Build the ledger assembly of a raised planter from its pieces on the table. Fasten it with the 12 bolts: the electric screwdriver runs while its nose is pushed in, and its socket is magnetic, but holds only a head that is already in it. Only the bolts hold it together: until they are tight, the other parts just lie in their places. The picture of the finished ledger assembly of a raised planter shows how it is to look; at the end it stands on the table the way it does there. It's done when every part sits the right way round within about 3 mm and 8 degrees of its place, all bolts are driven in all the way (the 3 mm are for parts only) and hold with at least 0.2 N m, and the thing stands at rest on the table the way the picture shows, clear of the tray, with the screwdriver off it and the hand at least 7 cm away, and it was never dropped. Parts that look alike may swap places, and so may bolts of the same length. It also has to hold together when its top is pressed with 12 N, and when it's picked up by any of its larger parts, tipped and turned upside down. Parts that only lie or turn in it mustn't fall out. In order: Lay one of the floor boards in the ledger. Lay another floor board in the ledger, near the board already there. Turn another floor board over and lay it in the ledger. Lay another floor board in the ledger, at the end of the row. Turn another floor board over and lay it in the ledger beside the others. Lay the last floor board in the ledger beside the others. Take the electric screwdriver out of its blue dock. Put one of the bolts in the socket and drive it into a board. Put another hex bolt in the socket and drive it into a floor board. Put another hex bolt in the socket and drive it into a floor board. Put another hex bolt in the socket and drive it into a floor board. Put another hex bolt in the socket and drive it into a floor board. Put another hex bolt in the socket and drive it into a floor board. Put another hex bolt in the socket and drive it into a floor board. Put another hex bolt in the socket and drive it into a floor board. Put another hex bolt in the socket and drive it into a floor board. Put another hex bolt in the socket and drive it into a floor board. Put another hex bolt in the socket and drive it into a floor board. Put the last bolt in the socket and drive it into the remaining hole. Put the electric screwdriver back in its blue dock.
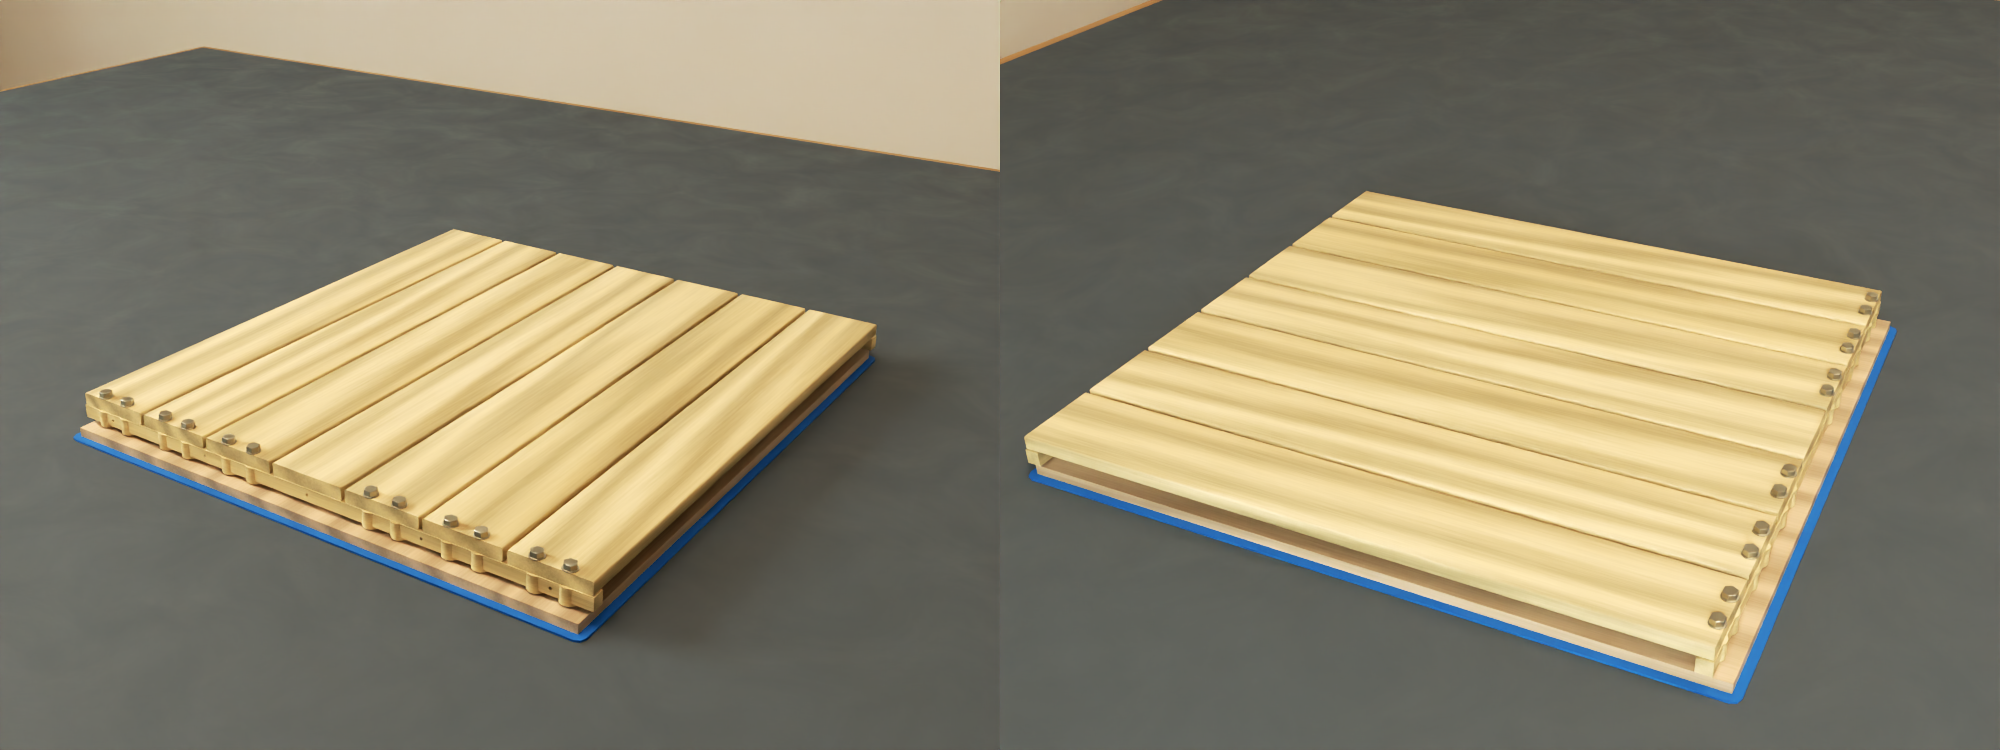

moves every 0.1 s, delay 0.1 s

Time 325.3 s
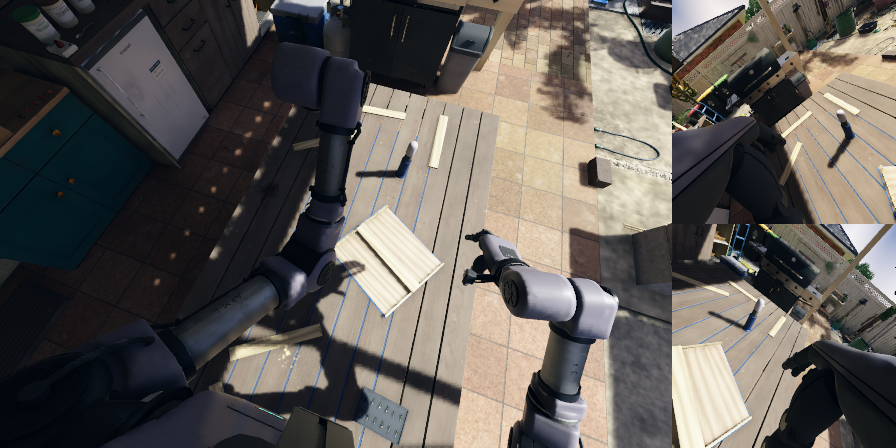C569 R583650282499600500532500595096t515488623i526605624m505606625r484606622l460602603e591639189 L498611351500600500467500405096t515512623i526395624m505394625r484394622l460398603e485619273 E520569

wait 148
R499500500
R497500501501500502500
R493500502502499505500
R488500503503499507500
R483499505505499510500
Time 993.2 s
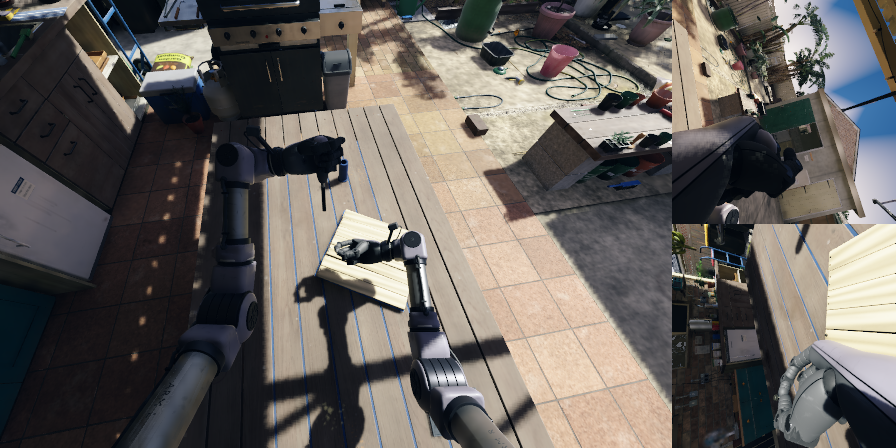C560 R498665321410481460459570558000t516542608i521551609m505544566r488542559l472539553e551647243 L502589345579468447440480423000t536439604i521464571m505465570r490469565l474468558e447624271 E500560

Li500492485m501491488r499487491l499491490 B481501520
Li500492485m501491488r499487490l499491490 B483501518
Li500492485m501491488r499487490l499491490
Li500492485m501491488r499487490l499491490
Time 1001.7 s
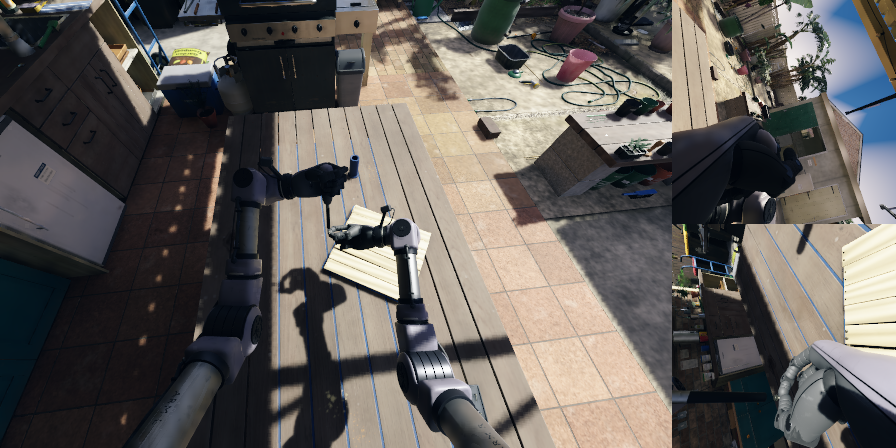C560 R498661330404485476474577558000t516542608i521551609m505544566r488542559l472539553e548648243 L511611339577468445438480424000t536439604i521464571m505465570r490469565l474468558e453634264 E500560

Li500492485m501491488r499487491l499491490
Li500492485m501491488r499487490l499491490
Li500492485m501491488r499487490l499491490
Li500492486m501491488r499487490l499491491
Li500492486m501491488r499487491l499491491
Li500492486m501491488r499487491l499491490
Li500492485m501491488r499487491l499491490
Li500492485m501491488r499487491l499491490
Li500492485m501491488r499487491l499491490
Li500492485m501491488r499487491l499491490
Li500492485m501491488r499487490l499491490
Li500492485m501491488r499487490l499491490
Li500492485m501491488r499487490l499491490
Li500492486m501491488r499487491l499491490
Li500492486m501491488r499487491l499491490
Li500492485m501491488r499487491l499491490
Li500492485m501491488r499487491l499491490
Li500492485m501491488r499487491l499491490
Li500492485m501491488r499487491l499491490
Li500492485m501491488r499487491l499491490
Li500492485m501491488r499487490l499491490
Li500492485m501491488r499487490l499491490
Li500492485m501491488r499487490l499491490
Li500492486m501491488r499487491l499491490
Li500492486m501491488r499487491l499491490
Li500492486m501491488r499487491l499491490
Li500492485m501491488r499487491l499491490
Li500492485m501491488r499487491l499491490
Li500492485m501491488r499487491l499491490
Li500492485m501491488r499487491l499491490
Li500492485m501491488r499487491l499491490
Li500492485m501491488r499487490l499491490
Li500492485m501491488r499487490l499491490
Li500492485m501491488r499487490l499491490
Li500492486m501491488r499487491l499491491
Li500492486m501491488r499487491l499491491
Li500492485m501491488r499487491l499491490
Li500492485m501491488r499487491l499491490
Li500492485m501491488r499487491l499491490
Li500492485m501491488r499487491l499491490
Li500492485m501491488r500487490l499491490
Li500492485m501491488r500487490l499491490
Li500492485m501491488r500487490l499491490
Li500492486m501491488r499487491l499491490
Li500492486m501491488r499487491l499491490
R500499500 Li500492486m501491488r499487491l499491490
R500497501 Li500492485m501491488r499487491l499491490
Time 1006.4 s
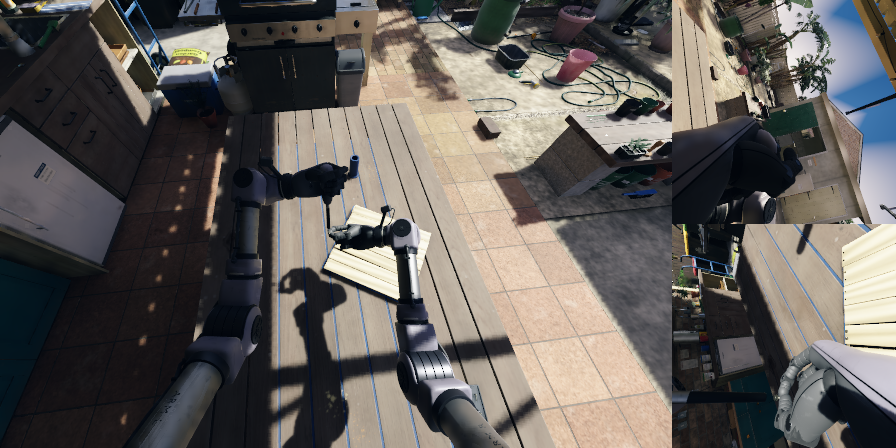C560 R498661330404485476474577558000t516542608i521551609m505544566r488542559l472539553e548648243 L511611339577468445438480424000t536439604i521464571m505465570r490469564l474468558e453634264 E500560

R499495502 Li500492485m501491488r500487491l499491490
R499494503 Li500492485m501491488r500487491l499491490
R499495503 Li500492485m501491488r500487491l499491490
Li500492485m501491488r500487490l499491490
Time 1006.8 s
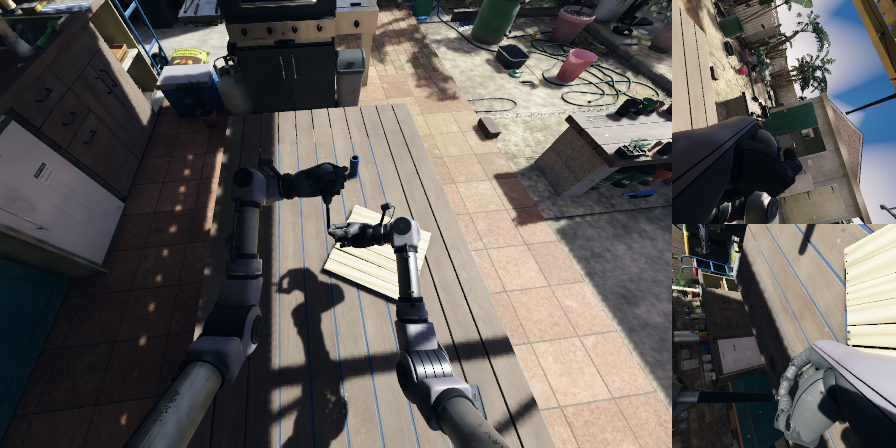C560 R498659331404485476474577558000t516542608i521551609m505544566r488542559l472539553e548648244 L511611339577468445438480424000t536439604i521464571m505465570r490469565l474468558e453634264 E500560

Li500492485m501491488r500487490l499491490
Li500492485m501491488r500487490l499491490
Li500492486m501491488r500487491l499491490
Li500492486m501491488r499487491l499491490
Li500492486m501491488r499487491l499491490
Li500492485m501491488r500487491l499491490
Li500492485m501491488r500487491l499491490
Li500492485m501491488r500487491l499491490
Li500492485m501491488r500487491l499491490
Li500492485m501491488r500487491l499491490
Li500492485m501491488r500487491l499491490
R500499500 Li500492485m501491488r500487490l499491490
R500497500 Li500492485m501491488r500487490l499491490
R500497501 Li500492485m501491488r500487491l499491490
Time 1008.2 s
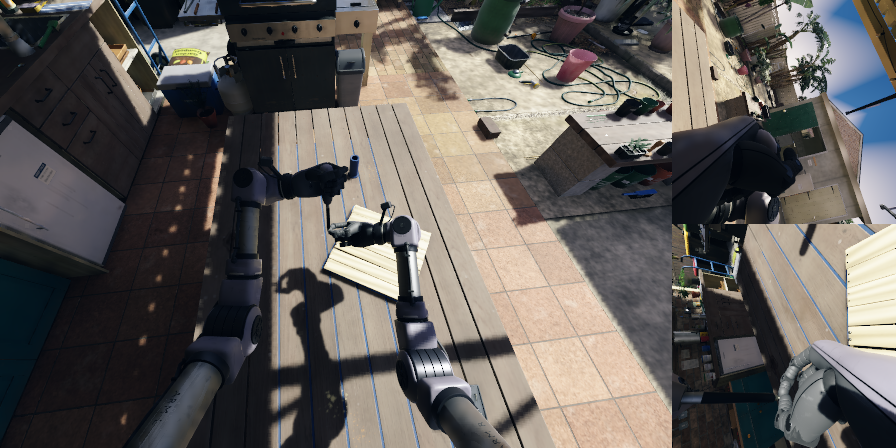C560 R498658331404485476474577558000t516542608i521551609m505544566r488542559l472539553e548648244 L511611339577468445438480424000t536439604i521464571m505465570r490469565l474468558e453634264 E500560

Li500492486m501491488r500487491l499491491
Li500492486m501491488r500487491l499491491
Li500492485m501491488r500487491l499491490
Li500492485m501491488r500487490l499491490
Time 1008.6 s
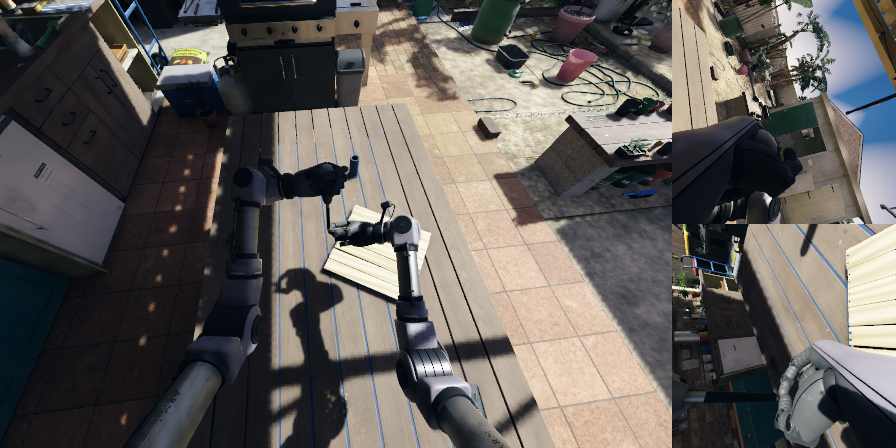C560 R498658331404485476474577558000t516542608i521551609m505544566r488542559l472539553e548647244 L511611339577468445438480424000t536439604i521464571m505465570r490469564l474468558e453634264 E500560

Li500492485m501491488r500487490l499491490
Li500492485m501491488r500487490l499491490
Li500492486m501491488r500487491l499491490
Li500492486m501491488r500487491l499491490
Li500492486m501491488r500487491l499491490
Li500492485m501491488r500487491l499491490
Li500492485m501491488r500487491l499491490
Li500492485m501491488r500487491l499491490
Li500492485m501491488r500487491l499491490
Li500492485m501491488r500487491l499491490
Li500492485m501491488r500487490l499491490
Li500492485m501491488r500487490l499491490
Li500492485m501491488r500487490l499491490
Li500492486m501491488r500487491l499491490
Rt502502499 Li500492486m501491488r500487491l499491490
Li500492486m501491488r500487491l499491490
Li500492485m501491488r500487491l499491490
Li500492485m501491488r500487491l499491490
Li500492485m501491488r500487491l499491490
Li500492485m501491488r500487491l499491490
Li500492485m501491488r500487491l499491490
Li500492485m501491488r500487491l499491490
Li500492485m501491488r500487490l499491490
Li500492486m501491488r500487490l499491490
Li500492486m501491488r500487491l499491490
Li500492486m501491488r500487491l499491490
Li500492485m501491488r500487491l499491490
Li500492485m501491488r500487491l499491490
